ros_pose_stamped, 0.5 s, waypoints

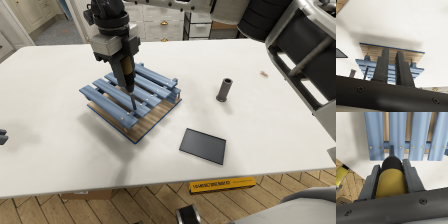R 468 4 222, 0 0 -100, 77 -64 0, 36. L 375 302 185, 25 -43 -87, 86 51 0, 12. Base. Head -15 49. Camera 115 -20 460, 64 -17 -75, -26 -97 0
right_pose: {position: {x: 0.4681, y: 0.0040, z: 0.2219}, orientation: {x: -0.906, y: -0.423, z: -0.001, w: 0.002}}
right_gripper: {position: 0.0359}
left_pose: {position: {x: 0.3746, y: 0.3017, z: 0.1845}, orientation: {x: 0.480, y: 0.838, z: -0.130, w: 0.224}}
left_gripper: {position: 0.0120}
base: {forward: 0.0000, left: 0.0000, turn_left: 0.000}
head: {pan: -0.262, tilt: 0.854}

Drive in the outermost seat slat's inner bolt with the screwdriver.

right_pose: {position: {x: 0.4661, y: 0.0057, z: 0.2346}, orientation: {x: -0.906, y: -0.422, z: -0.002, w: 0.002}}
right_gripper: {position: 0.0203}
left_pose: {position: {x: 0.3747, y: 0.3017, z: 0.1843}, orientation: {x: 0.480, y: 0.838, z: -0.130, w: 0.224}}
base: {forward: 0.0000, left: -0.0001, turn_left: 0.000}
head: {pan: -0.261, tilt: 0.854}
